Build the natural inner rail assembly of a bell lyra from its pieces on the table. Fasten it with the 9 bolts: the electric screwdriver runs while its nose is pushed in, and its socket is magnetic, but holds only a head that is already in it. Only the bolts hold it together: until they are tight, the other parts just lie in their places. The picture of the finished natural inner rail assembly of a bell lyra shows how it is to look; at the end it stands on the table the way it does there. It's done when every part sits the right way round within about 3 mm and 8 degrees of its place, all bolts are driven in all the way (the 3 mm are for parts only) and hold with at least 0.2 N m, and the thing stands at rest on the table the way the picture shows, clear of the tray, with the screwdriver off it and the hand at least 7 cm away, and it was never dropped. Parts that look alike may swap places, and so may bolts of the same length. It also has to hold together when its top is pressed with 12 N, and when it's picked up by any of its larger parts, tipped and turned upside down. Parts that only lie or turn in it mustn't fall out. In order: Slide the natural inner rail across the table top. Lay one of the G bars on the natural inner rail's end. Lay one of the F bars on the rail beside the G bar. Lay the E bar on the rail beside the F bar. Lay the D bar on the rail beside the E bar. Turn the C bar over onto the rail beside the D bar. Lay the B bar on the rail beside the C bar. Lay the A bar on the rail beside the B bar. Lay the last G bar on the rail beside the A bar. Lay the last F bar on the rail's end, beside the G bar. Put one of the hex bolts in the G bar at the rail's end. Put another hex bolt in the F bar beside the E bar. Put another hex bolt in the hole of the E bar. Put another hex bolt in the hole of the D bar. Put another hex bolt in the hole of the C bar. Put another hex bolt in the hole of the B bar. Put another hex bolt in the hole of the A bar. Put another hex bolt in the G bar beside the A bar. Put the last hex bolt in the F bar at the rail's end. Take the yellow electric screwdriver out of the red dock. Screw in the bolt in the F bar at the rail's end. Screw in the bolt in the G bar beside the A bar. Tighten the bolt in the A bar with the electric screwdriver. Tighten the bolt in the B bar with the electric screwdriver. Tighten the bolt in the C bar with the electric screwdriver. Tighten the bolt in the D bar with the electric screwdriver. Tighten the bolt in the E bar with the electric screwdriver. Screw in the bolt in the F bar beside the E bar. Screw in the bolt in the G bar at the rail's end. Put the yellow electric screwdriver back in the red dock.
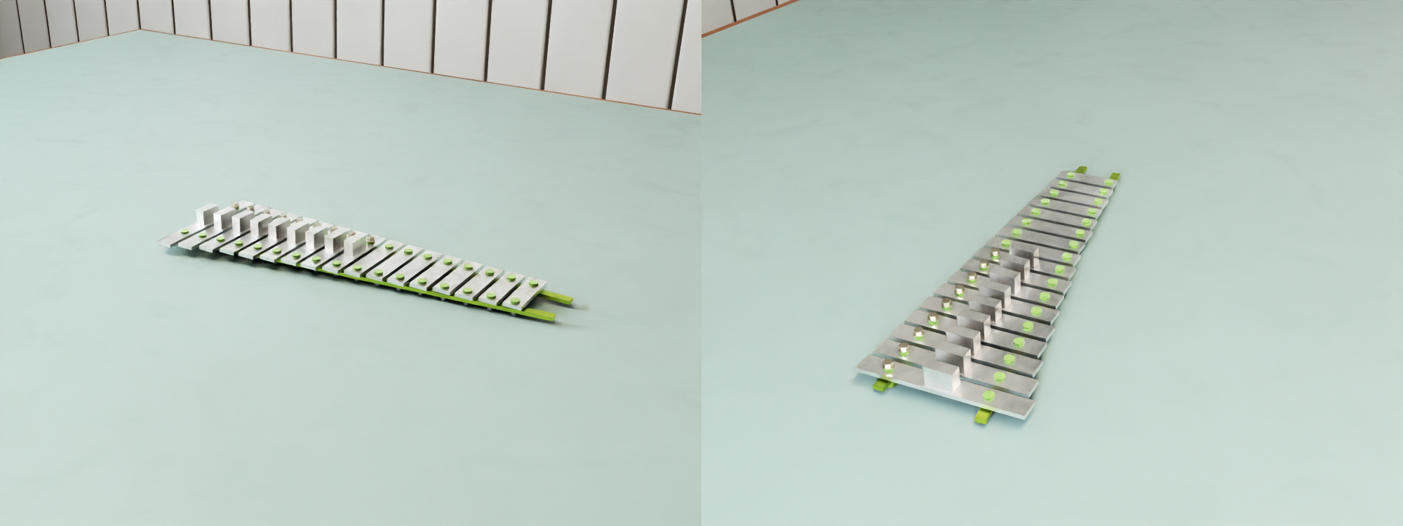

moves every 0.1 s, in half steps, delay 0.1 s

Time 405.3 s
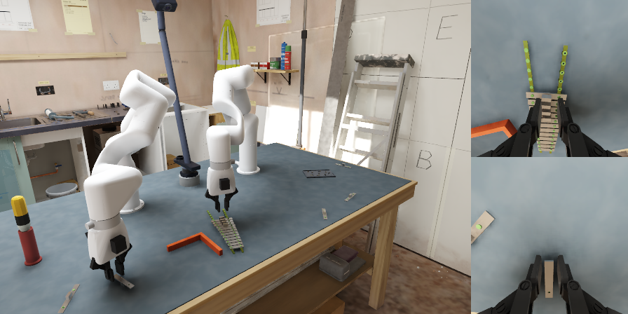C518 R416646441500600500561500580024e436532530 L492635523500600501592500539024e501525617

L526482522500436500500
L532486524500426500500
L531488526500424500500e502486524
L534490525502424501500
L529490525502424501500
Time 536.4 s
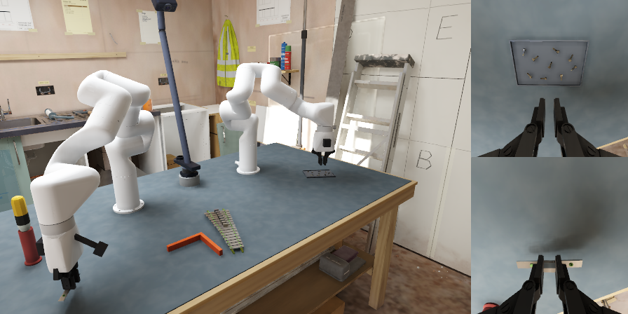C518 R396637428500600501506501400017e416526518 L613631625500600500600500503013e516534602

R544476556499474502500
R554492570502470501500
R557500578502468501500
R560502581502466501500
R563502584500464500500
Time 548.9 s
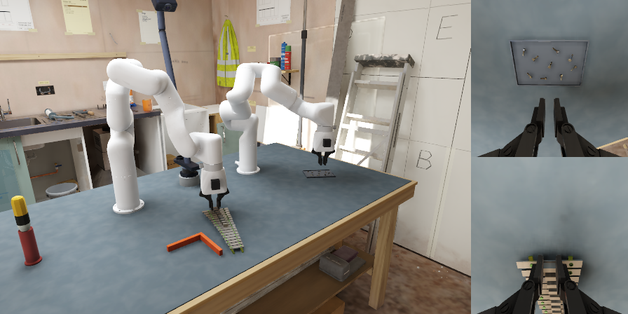C518 R482646542499600500598501520024e409512555 L613631625500600500600500503013e516534602

hold
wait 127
L499500502500498500497
R500496500 L499502504500490500500
R500492500 L498504506500480500500
R500484500 L497506509500464500500
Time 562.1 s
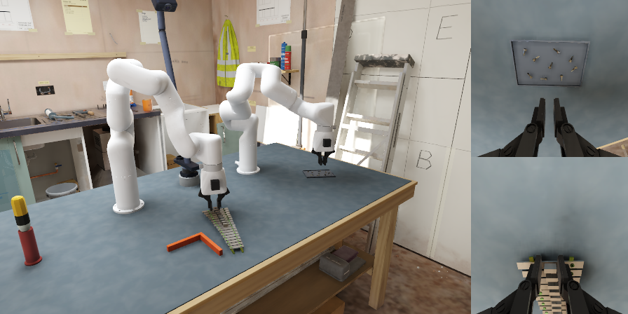C518 R482645542499600500598501520024e408512555 L613631625500600500600500509010e516534601

R503476499 L496508516500450500500
R510464497500506500500 L495510520498434499500
R518460498501516498489 L494512523498420499500
R534458493501530496500 L493514525498414499500
R550462492504542495500 L495514526498414499500
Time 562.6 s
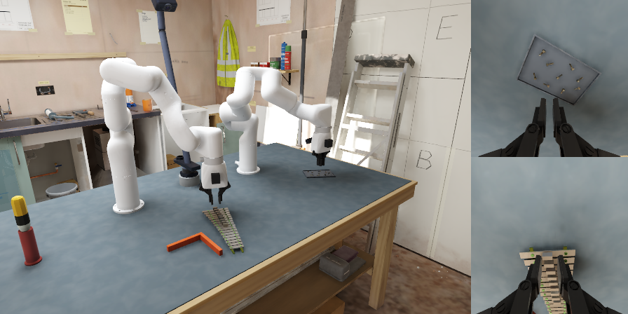C518 R485637541500600500599500511024e403511553 L611634630500600500577500564010e516540596

R570468489506556494500 L495514526497414501500
R581476488509568493500 L494514523497414501500
R588476487510574491500e549512518 L493514525499414502500e509530480
R586478486509574493500 L494514523499416502500
R591476484511576493500 L494516523497420501500
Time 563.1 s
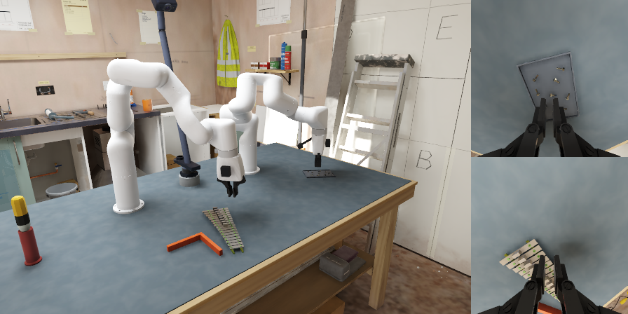C518 R506629538508600505588495453013e414514557 L610638637500600498505502600010e518547592

R589476483513576492500 L494518521497428501500
R576480485513564494500 L494518517497444501500
R562486488512550496500 L495520513498458499500
R543490492510536497500 L498516506500476500500
R527492495505522498500 L499512502500490500500
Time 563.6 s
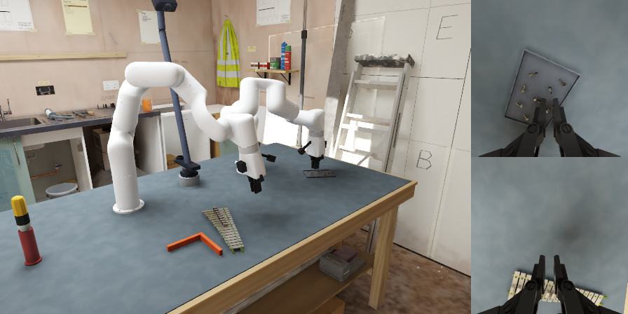C518 R527623534517598508545500411013e426519559 L609643642501600497452503587010e521550590

R512496496501512498500
R503498497501504498500
R500500500
hold
hold
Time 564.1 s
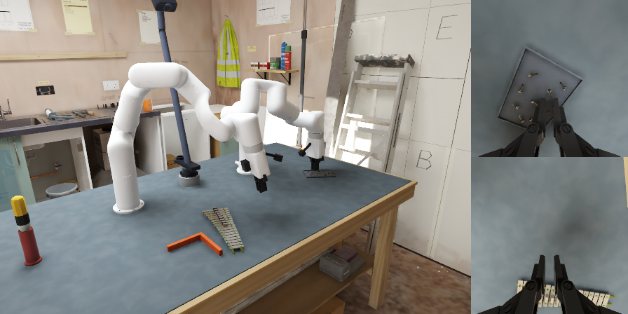C518 R529623533518598509538501407013e426519559 L609644642501600497449503586010e521550590

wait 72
L500502500
L502504501
L501506503500502500500
L501508503
L500510500500502500500
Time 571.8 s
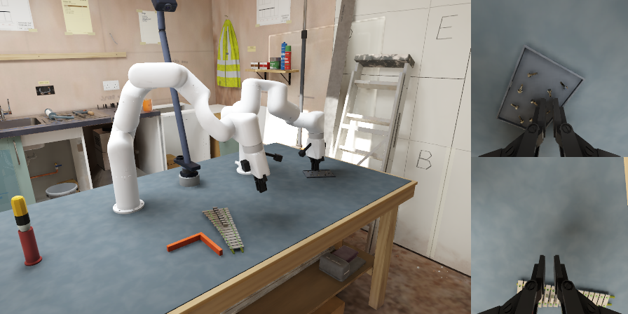C518 R529623534519598509538501408013e426519559 L609645642501600497450503587010e522551590

L500510500
L500508500
L500506500
L500504500
L500504500
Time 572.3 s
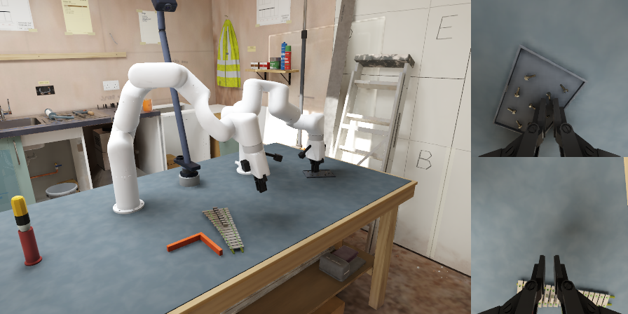C518 R529623533519598509538501408013e426519559 L609647642501600497451503587010e523551589

L500504500
L500504500
L500500500
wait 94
L500502500500500500490
hold
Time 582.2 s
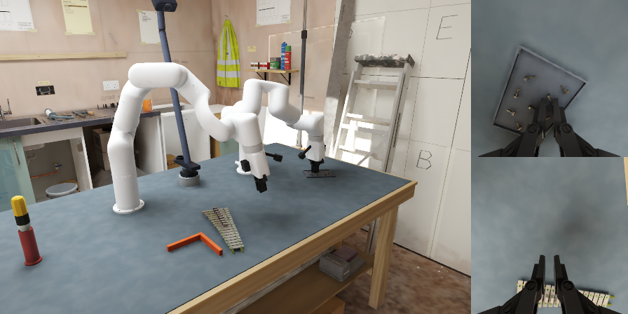C518 R529623533519598509538501408013e426519559 L609647642501600497451503587010e523551589

hold
hold
hold
L500500500
hold
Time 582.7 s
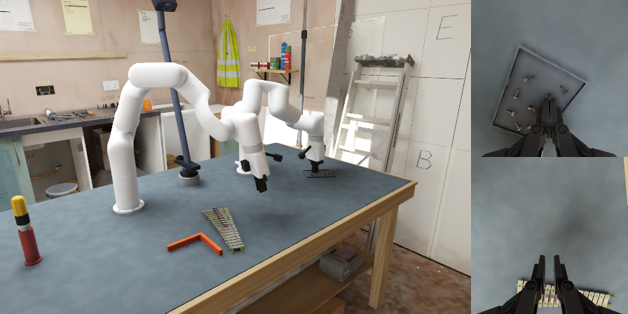C518 R529623533519598509538501408013e426519559 L609648642501600497451503587002e523551589

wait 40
L500498500
L500494500
L498488499500502500500
L497480497499504502500
L496472492499512504500
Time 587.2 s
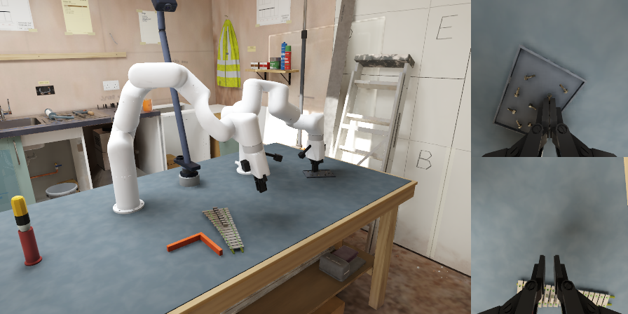C518 R529623533519598509538501408013e426519559 L608646642501600497452503587002e522550590

L491468484498526506500
L485470476497542508500
L477478464492562510500
L471486456490578511500
L467494450485586512500
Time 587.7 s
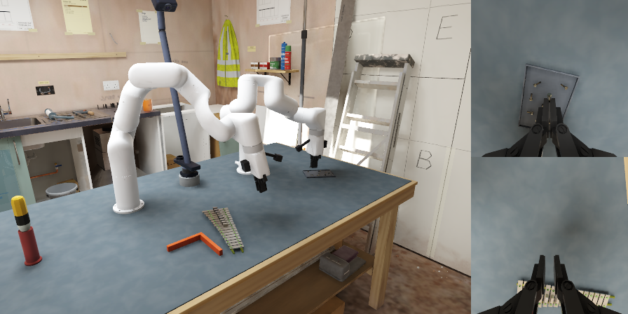C518 R529623534519598509538501408013e426519559 L604638635493600494489506599002e517543594

L465498445481592510500
L464500447480590510500e496466528
L465500445476592508500
L466500447471590509500
L463498449468588508500
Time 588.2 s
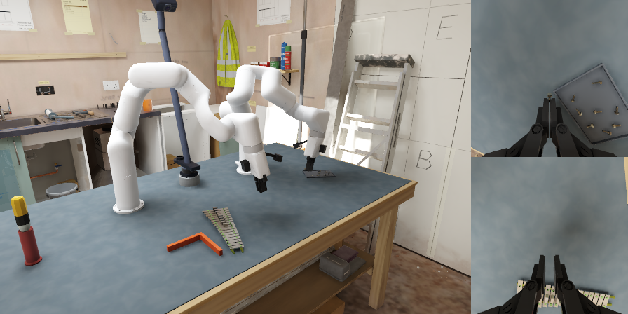C518 R529623534519598509538501408013e426519559 L594638621476596488568526569002e517532603

L464498447464588504500
L466498447463586504500
L465498445459586502500
L465498445455584501500e524472538
L464498447451582500500
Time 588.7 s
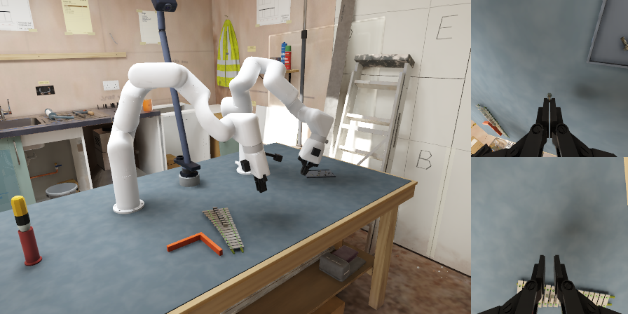C518 R529623533519598509538501408013e426519559 L584637606459589482591539485002e522522615

L466496447449580499500
L468498448448576496500
L465498445444576497500e526496511
L466498445440572496500
L466498447438570495500
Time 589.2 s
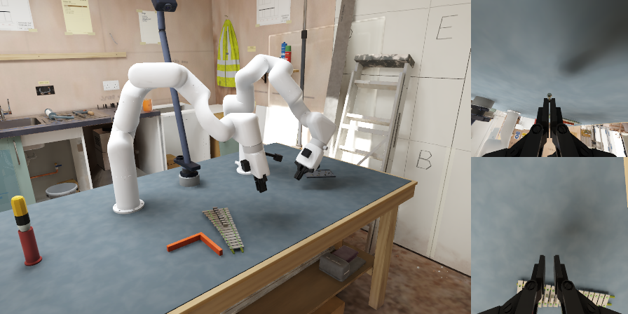C518 R529623533519598509538501407013e426519559 L574637591444579475550508414002e530519620

L468498448436568494500
L465498449432566493500e516512485
L464498447429566491500
L465498449427562489500
L467498450427558489500
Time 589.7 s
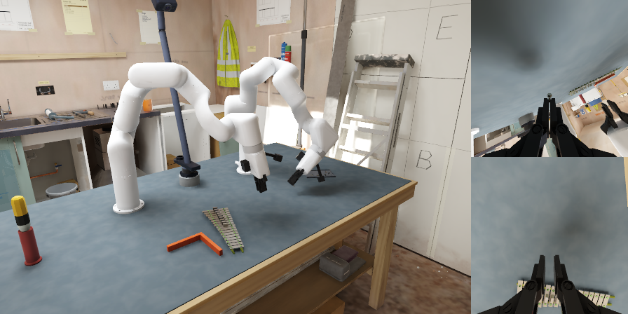C518 R529623534519598509538501408013e426519559 L565636576431565470488448415002e535522617

L465500449425556490500
L464500447423552489500
L466498447417550487500e515520476
L466498447417546487500
L466498447416544487500
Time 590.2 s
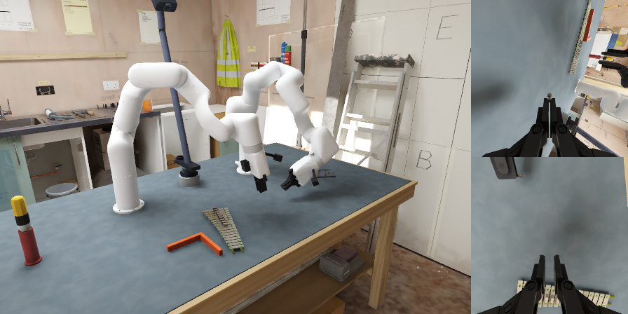C518 R529623533519598509538501408013e426519559 L555636562420549465452413488002e539527612

L468498448416540487500
L467498450416536485500
L464498447412534485500e511526476
L464496447412530485500
L464498451418526486500
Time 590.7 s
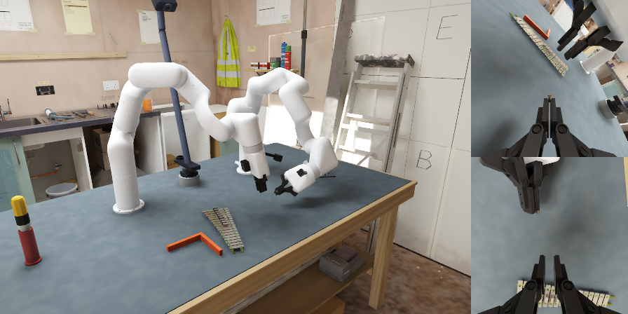C518 R529623533519598509538501407013e426519559 L545635547412531463452446569002e544534606

L466498454426520486500
L459498460442514490500
L457496466456508493500
L463496474476504496500
L470498483491502497500
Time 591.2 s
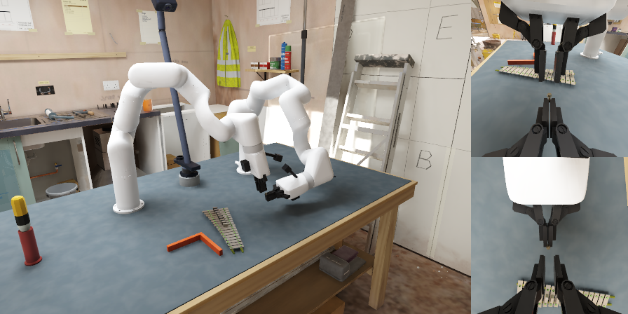C518 R529623534519598509538501408013e426519559 L534634535409518463462498592002e544537603

L478498490496500499500
L485498495e486496497
L492498497
L498500499
hold
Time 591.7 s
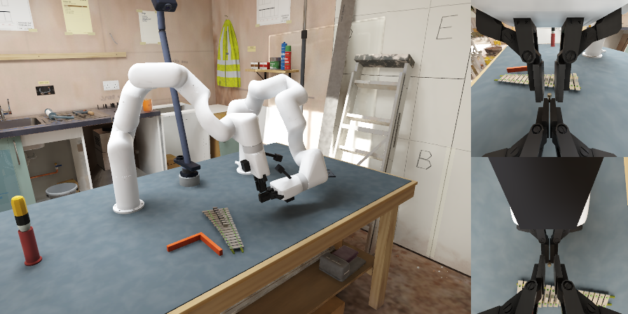C518 R529623533519598509538501408013e426519559 L530633533409518463462500593002e542537602

hold
hold
hold
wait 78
R500504500
R502510501
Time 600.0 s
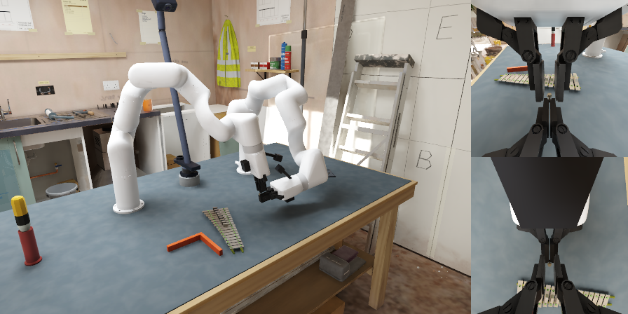C518 R529623533519598509538501408013e426519559 L530634533409518463462500593002e542537602

R502512501
R500510500
R500508500
R497510501
R499506502
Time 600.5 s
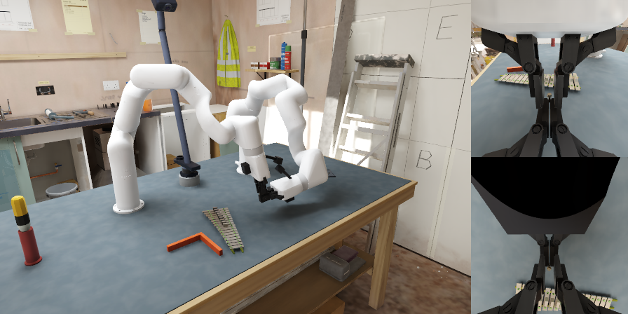C518 R529626534519598509538501408013e428520560 L530634533409518463462500593002e542537602

hold
hold
R500500500500500500487
hold
hold
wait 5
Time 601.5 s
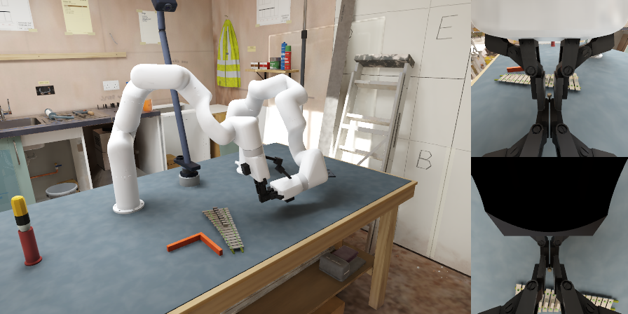C518 R529626534519598509538501407007e428520560 L530634533409518463462500593002e542537602

hold
hold
hold
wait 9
L500500500500500500514
L500500500500500500506
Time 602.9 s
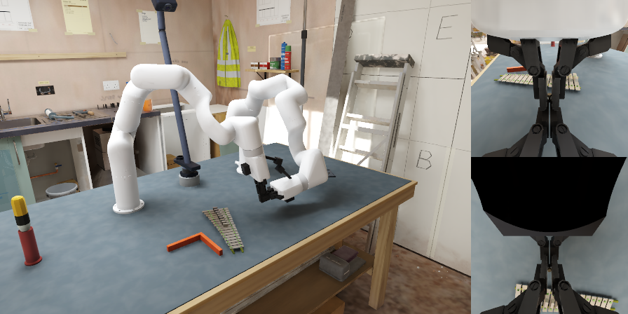C518 R529626534519598509538501407006e428520560 L530634533409518463462500593002e542537602

hold
hold
hold
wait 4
L508500503
L516500508
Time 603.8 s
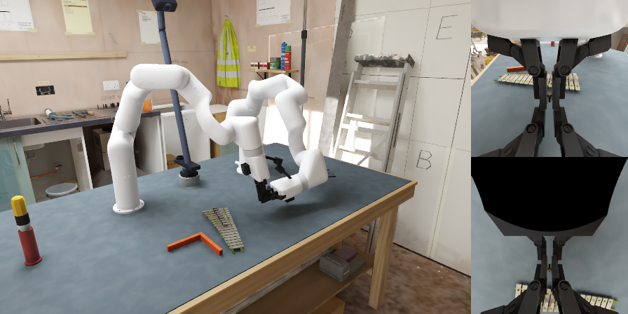C518 R529626534519598509538501408006e428520560 L530634533409518463462500593012e542537602

L531502513
L539504516
L538504513
L524500509
L511500506
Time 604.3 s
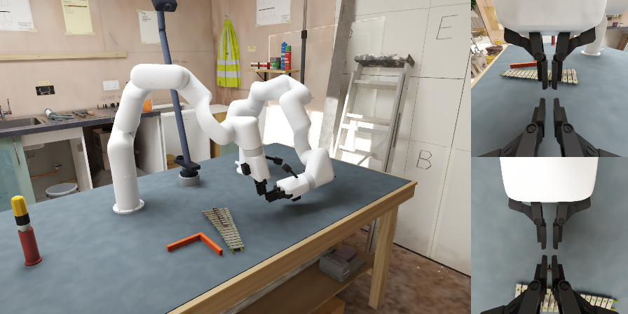C518 R529626534519598509538501407006e428520560 L538634537409518463462500592012e546539602

L506502502
hold
hold
hold
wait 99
R497502497500498500500 L502496501
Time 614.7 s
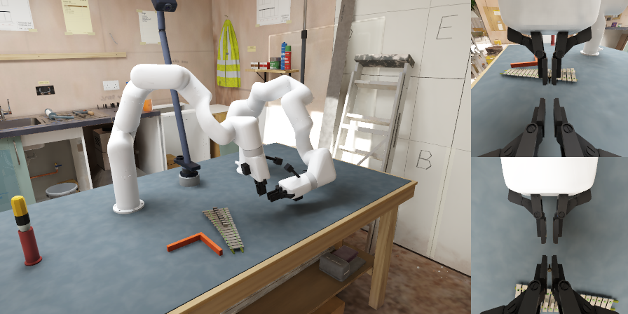C518 R529626534519598509538501407006e428520560 L539634537409518463462500593012e546539602

R489504490500496500500 L503492503503500499500
R477508481499492502500 L509488512508498496500
R463512472497486501500 L516488527515498495500
R450520461497482503500 L527492544524496492503
R437524445499478504500 L536494560534492487500
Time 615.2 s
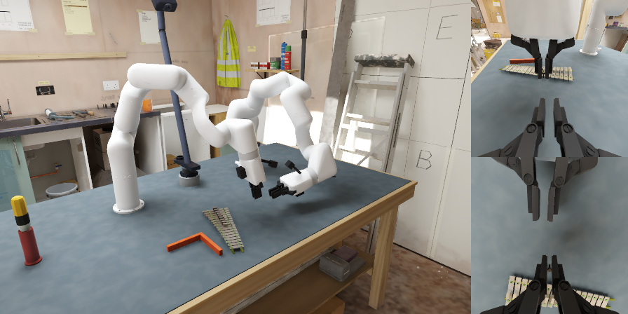C518 R521629527516598509547500412006e425519557 L543632543411526463460491591012e545533607

R431528443499474504500 L544500573542488483500e473454541
R430528441499474504500 L550506586547484481497
R437530450499476504500 L552510591548482479500
R450530457499482504500 L557508590549480477500
R465528473499486502500 L559508591547478476500
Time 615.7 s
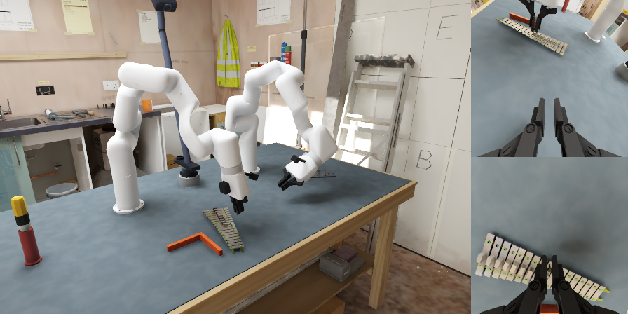C518 R504637513511599511566501425006e423518552 L557633566424556467442464573010e538521620

R480524484500492500500 L558510589545476476500
R489522490499496502500 L556510588543474475500
R495516496 L558510589541470474500
R502508501 L556510588538468476500
L557510590537468473500
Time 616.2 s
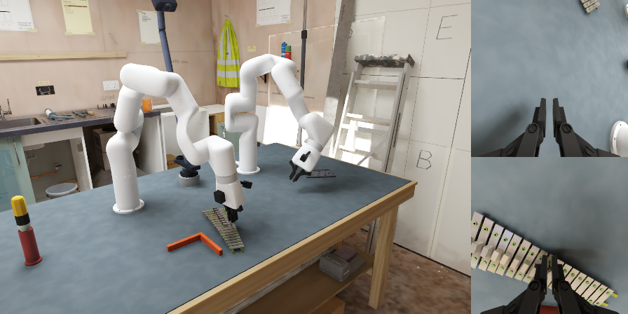C518 R501642511509599511569502428006e425519551 L573636591447582477418457537010e534513639

L559510591535466472500
L557510590532464471500
L557508590530462470500
L557508590529462468500e487500583
L556508588525462466500
